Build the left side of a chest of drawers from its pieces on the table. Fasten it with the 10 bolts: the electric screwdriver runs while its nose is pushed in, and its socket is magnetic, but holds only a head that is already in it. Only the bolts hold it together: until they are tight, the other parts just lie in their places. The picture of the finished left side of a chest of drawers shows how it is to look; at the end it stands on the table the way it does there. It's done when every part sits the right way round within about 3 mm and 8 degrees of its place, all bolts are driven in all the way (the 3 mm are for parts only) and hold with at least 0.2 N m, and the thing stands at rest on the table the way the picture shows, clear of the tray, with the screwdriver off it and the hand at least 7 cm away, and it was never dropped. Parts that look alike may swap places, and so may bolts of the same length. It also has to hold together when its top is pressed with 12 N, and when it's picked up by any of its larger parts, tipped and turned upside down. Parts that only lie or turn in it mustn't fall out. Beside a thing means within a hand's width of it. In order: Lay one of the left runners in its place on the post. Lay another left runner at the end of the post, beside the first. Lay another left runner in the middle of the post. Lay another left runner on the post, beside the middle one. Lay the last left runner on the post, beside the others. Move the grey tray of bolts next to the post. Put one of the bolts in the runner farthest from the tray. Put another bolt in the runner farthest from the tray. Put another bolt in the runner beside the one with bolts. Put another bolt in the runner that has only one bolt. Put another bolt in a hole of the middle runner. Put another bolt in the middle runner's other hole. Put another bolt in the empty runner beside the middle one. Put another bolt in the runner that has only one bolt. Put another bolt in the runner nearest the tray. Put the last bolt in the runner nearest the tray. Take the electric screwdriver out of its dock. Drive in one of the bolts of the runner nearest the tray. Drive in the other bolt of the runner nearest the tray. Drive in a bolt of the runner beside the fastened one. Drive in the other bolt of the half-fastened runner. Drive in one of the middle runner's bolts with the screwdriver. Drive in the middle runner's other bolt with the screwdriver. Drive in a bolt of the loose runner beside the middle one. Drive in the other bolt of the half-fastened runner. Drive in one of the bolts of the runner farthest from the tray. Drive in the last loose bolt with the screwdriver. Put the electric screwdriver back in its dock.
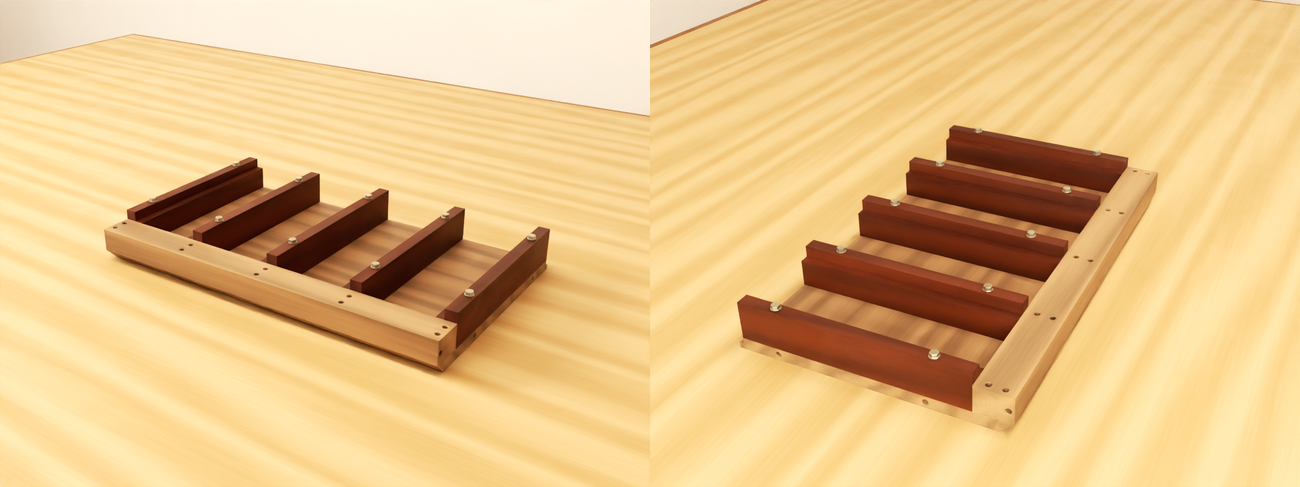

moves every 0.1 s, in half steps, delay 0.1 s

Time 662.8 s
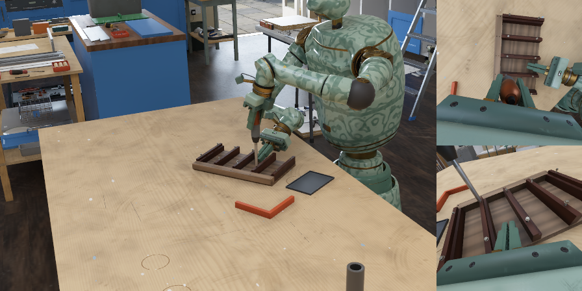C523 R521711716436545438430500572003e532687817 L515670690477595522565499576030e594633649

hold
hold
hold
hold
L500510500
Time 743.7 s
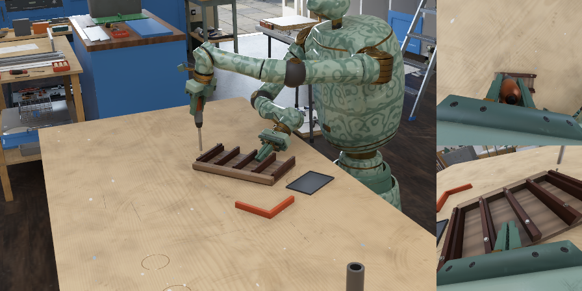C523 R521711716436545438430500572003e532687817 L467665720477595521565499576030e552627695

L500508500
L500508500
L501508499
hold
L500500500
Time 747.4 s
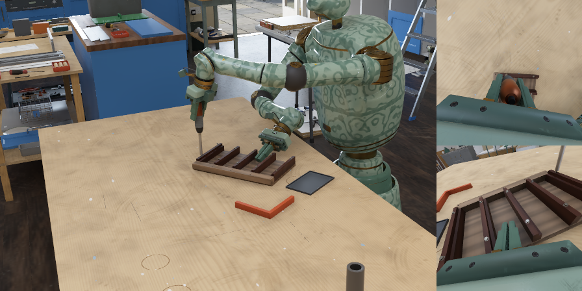C523 R521711716436545438430500572003e532687817 L467670720477595520565499576030e552629693

hold
L499510501
hold
hold
L500510500
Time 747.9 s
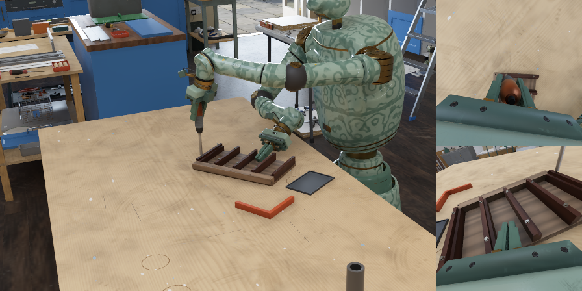C523 R521711716436545438430500572003e532687817 L467670720477595520565499576030e552629694

hold
hold
hold
L500510500
hold
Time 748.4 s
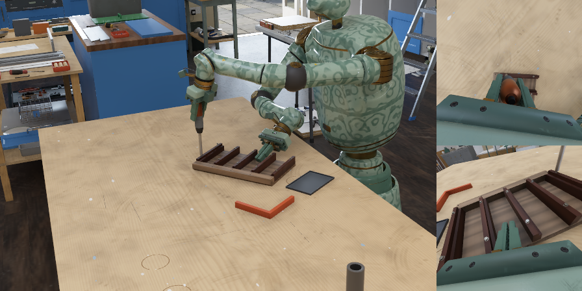C523 R521711716436545438430500572003e532687817 L467670720477595520565499576030e552630693

hold
hold
L500510500
hold
hold
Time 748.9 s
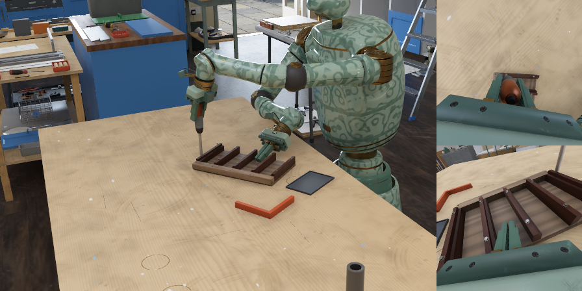C523 R521711716436545438430500572003e532687817 L467670720477595521565499576030e552630693

hold
L499510499
hold
hold
L500510500
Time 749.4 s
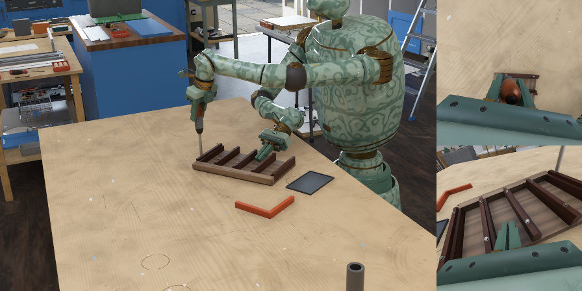C523 R521711716436545438430500572003e532687817 L467670720477595521565499576030e552630693

hold
hold
hold
L499510499
hold
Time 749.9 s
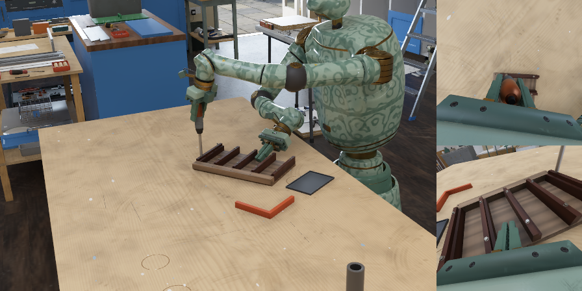C523 R521711716436545438430500572003e532687817 L467671720477595521565499576030e552630693

hold
L499510501
hold
hold
L500510500
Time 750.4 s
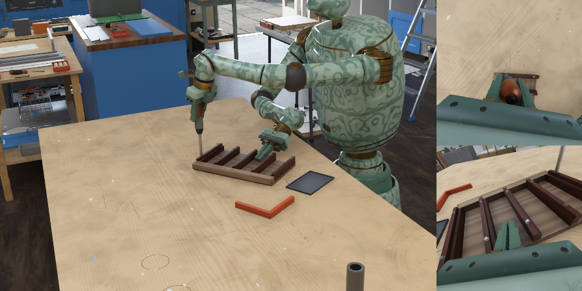C523 R521711716436545438430500572003e532687817 L467671720477595521565499576030e552630694

hold
hold
hold
L500510500
L500512500
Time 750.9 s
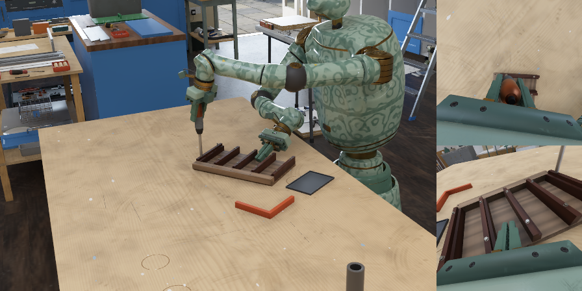C523 R521711716436545438430500572003e532687817 L467671720477595521564499577030e552630693

hold
hold
hold
hold
hold
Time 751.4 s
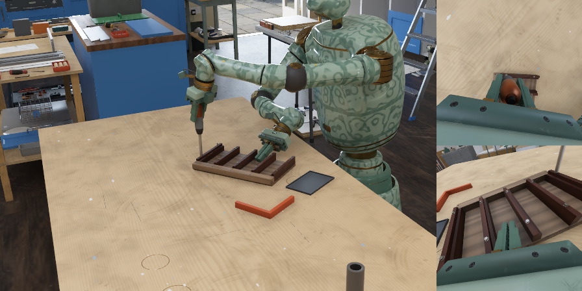C523 R521711716436545438430500572003e532687817 L467671720477595521565499576030e552630693

hold
hold
hold
hold
hold
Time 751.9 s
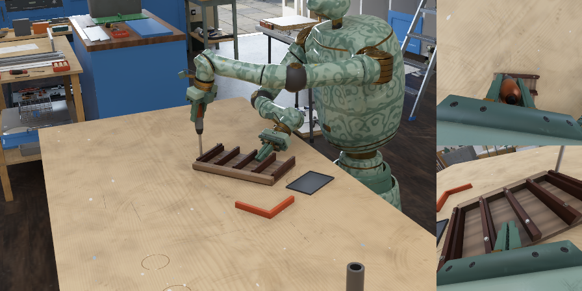C523 R521711716436545438430500572003e532687817 L467671720477595521565499576030e552630693

hold
hold
hold
hold
hold
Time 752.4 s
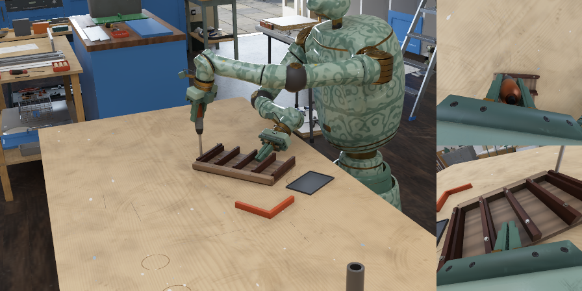C523 R521711716436545438430500572003e532687817 L467671720477595521565499576030e552630693

hold
hold
hold
hold
hold
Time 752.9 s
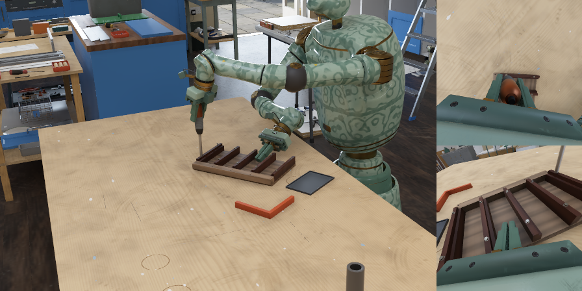C523 R521711716436545438430500572003e532687817 L467671720477595521565499576030e552630693

hold
hold
hold
hold
hold
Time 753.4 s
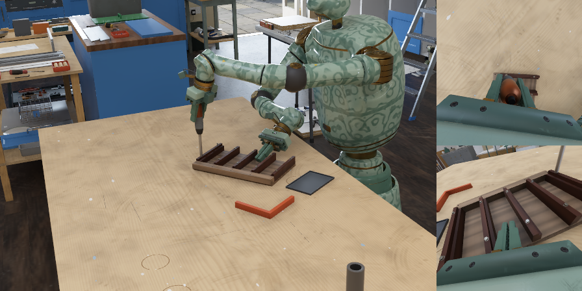C523 R521711716436545438430500572003e532687817 L467671720477595521565499576030e552630693

hold
hold
hold
hold
hold
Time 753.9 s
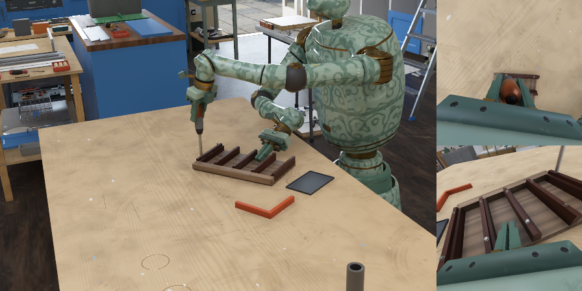C523 R521711716436545438430500572003e532687817 L467671720477595521565499576030e552630693

hold
hold
hold
L500508500
L500498500
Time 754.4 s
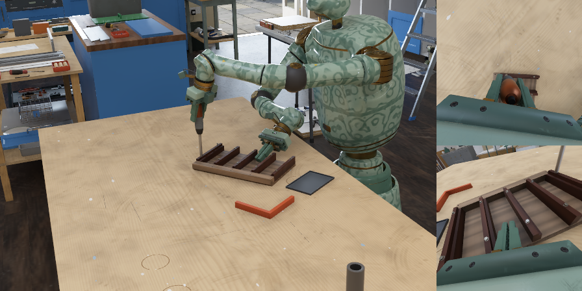C523 R521711716436545438430500572003e532687817 L467671720477595521565499576030e552630693

L500486500
L503474506
L510462518
L524464541e506478489
L538480561
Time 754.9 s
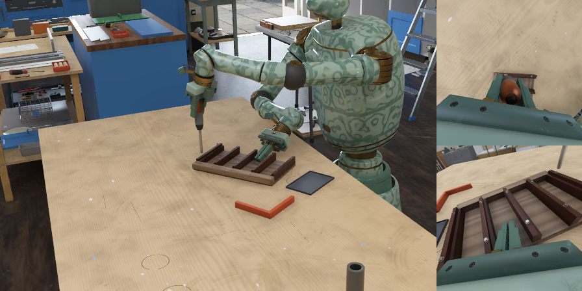C523 R521711716436545438430500572003e532688817 L469665723477595521565499576030e552626693

L546490571
L547494575
L541498566
L533502552
L519506532
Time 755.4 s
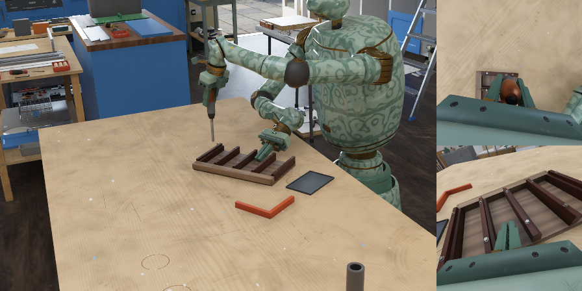C523 R521711716436545438430500572003e532688817 L480664740477595521565499576030e554625690

L509508517
L504506507
hold
hold
hold
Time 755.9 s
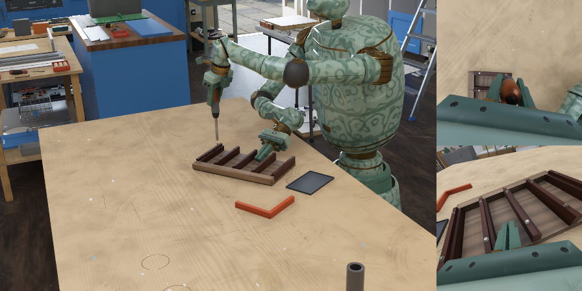C523 R521711716436545438430500572003e532688816 L482665744477595521565499576030e553626690

hold
hold
hold
hold
hold
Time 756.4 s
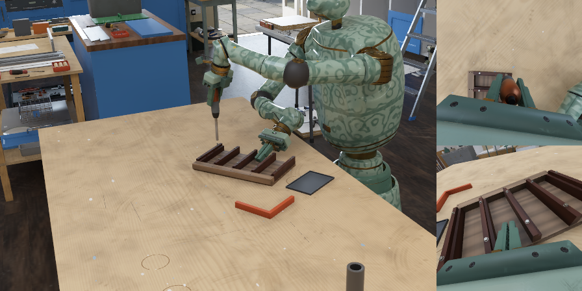C523 R521711716436545438430500572003e532688816 L482665744477595521565499576030e553626690

hold
hold
hold
hold
hold
